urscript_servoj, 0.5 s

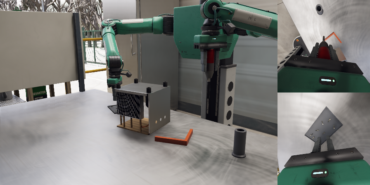R joints 91 49 -123 108 -100 60 -61, 520 -272 68, 0 0 -100, 84 54 0, 20. L joints 69 61 -58 111 85 -106 111, 533 347 299, 0 0 -100, 90 -43 0, 34. Torso joints 672. Camera 1343 864 438, -64 -73 -24, -75 67 -3
servoj([1.5948, 0.8539, -2.1434, 1.8813, -1.7470, 1.0425, -1.0666]) # right
rq_move(210) # right
servoj([1.2108, 1.0618, -1.0149, 1.9379, 1.4832, -1.8538, 1.9413]) # left
rq_move(176) # left
set_torso([0.672])

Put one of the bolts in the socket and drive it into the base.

servoj([1.5559, 0.8604, -2.1316, 1.8680, -1.7753, 1.0329, -0.7022]) # right
servoj([1.4814, 0.8747, -1.2649, 1.9739, 1.6058, -1.8112, 1.8588]) # left
rq_move(199) # left
set_torso([0.682])
